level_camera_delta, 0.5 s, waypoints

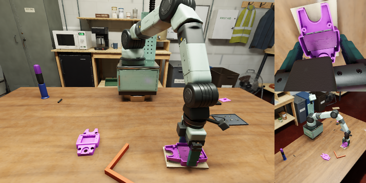R 189 389 358, 1 100 0, 1 0 100, 84. Camera 1187, 1 41 91, 100 -3 0

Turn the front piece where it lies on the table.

R500504500500500500493
